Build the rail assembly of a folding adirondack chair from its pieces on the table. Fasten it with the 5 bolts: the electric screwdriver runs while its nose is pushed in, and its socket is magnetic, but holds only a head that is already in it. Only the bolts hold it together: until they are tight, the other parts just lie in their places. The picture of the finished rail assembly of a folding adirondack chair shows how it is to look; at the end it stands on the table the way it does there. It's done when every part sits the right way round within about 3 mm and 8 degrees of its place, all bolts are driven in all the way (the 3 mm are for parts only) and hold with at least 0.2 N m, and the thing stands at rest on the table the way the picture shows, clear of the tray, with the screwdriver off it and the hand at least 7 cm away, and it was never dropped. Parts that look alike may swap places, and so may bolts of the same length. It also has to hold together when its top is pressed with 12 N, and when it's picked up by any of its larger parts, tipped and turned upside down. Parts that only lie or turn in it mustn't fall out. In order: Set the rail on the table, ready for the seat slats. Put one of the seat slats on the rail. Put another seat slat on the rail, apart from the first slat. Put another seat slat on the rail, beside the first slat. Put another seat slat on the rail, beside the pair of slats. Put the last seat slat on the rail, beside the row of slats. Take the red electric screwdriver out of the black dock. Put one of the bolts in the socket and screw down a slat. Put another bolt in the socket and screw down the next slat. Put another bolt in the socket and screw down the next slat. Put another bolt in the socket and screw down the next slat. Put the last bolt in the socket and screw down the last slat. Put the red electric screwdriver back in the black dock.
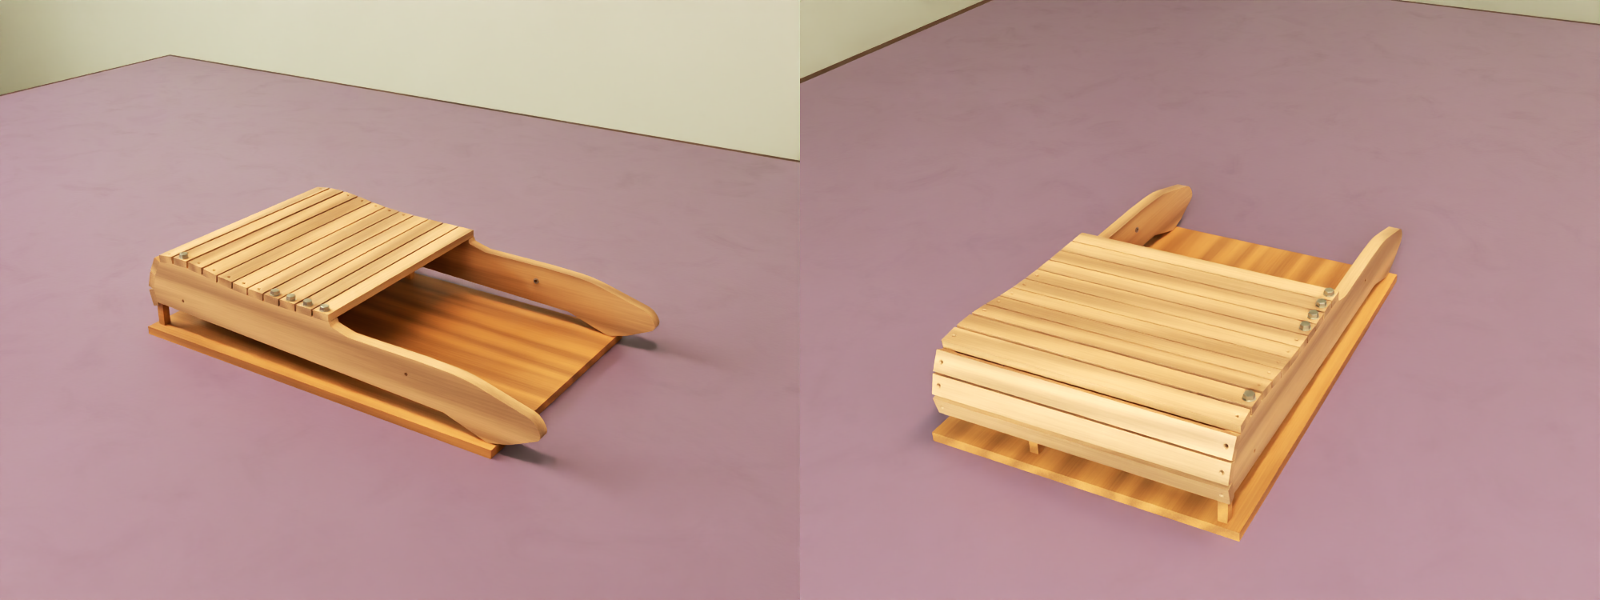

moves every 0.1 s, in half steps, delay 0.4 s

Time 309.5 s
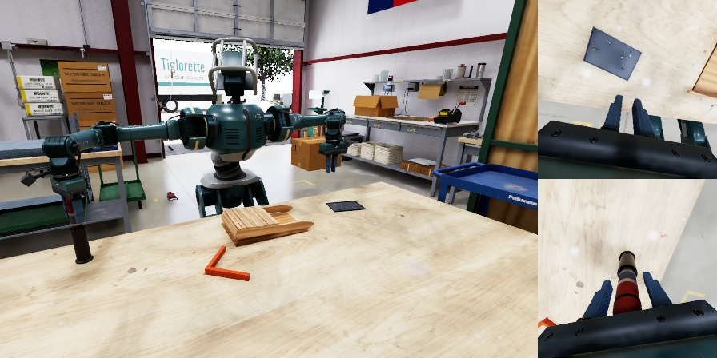C517 R355595440501600503419499559052e346543515 L570586557505600499410504457018e590536628

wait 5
R500502500500500500460
R500502500500500500460
R500502500500500500460
R500502500500500500461
hold
hold
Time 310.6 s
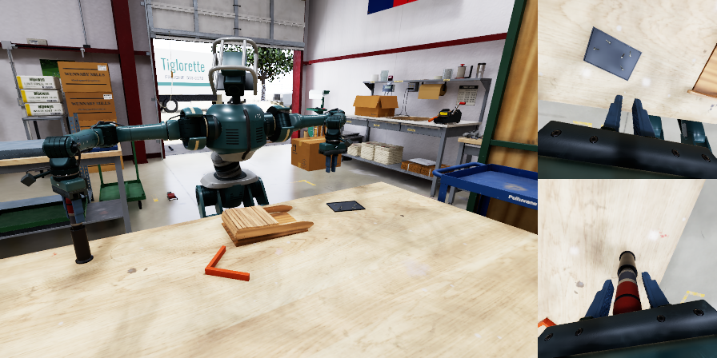C517 R355595440501600503419499559043e346543515 L570586557505600499410504457018e590536628

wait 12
Re500492500
hold
Re500486500
Le500508500
Re500486500
Le500510500
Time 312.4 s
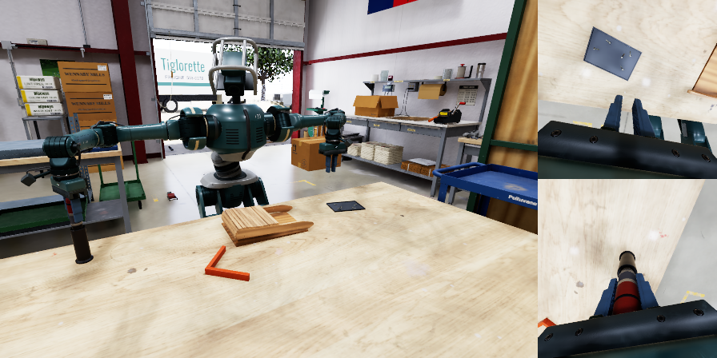C517 R355595440501600503419499559030e346542515 L570586557505600499410504457018e590536628

Re500476500
Le500510500
Re502472500
Le500510500
Re502474500
